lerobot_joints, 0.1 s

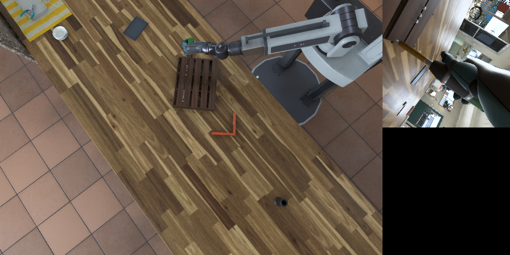R joints 34 74 87 -86 -26 6, 578 -508 171, -15 -96 -25, 98 -12 -13, 0, tips 65 96 78, 21 46 89, 5 36 83, -11 36 79, -28 42 75. Torso joints 663. Base. Camera 1005 122 1434, -11 -17 -98, -79 61 -2
{"j1.pos": 34.3, "j2.pos": 74.3, "j3.pos": 87.2, "j4.pos": -85.6, "j5.pos": -25.6, "j6.pos": 5.8, "grip.pos": 0, "thumb_x.pos": 64.7, "thumb_y.pos": 96.4, "thumb_z.pos": 78.4, "index_x.pos": 21.5, "index_y.pos": 46.0, "index_z.pos": 88.6, "middle_x.pos": 5.2, "middle_y.pos": 36.3, "middle_z.pos": 83.1, "ring_x.pos": -10.6, "ring_y.pos": 35.7, "ring_z.pos": 78.8, "little_x.pos": -28.4, "little_y.pos": 42.5, "little_z.pos": 74.8, "t1.pos": 663.3, "forward.pos": 0.0, "left.pos": 0.0, "turn_left.pos": 0.0}

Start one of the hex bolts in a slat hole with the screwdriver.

{"j1.pos": 34.4, "j2.pos": 74.4, "j3.pos": 89.3, "j4.pos": -85.0, "j5.pos": -25.4, "j6.pos": 5.3, "grip.pos": 0, "thumb_x.pos": 64.9, "thumb_y.pos": 95.5, "thumb_z.pos": 79.4, "index_x.pos": 21.5, "index_y.pos": 43.6, "index_z.pos": 83.1, "middle_x.pos": 5.2, "middle_y.pos": 36.0, "middle_z.pos": 77.4, "ring_x.pos": -10.6, "ring_y.pos": 35.1, "ring_z.pos": 73.2, "little_x.pos": -28.4, "little_y.pos": 42.1, "little_z.pos": 73.5, "t1.pos": 663.4, "forward.pos": 0.0, "left.pos": 0.0, "turn_left.pos": 0.0}
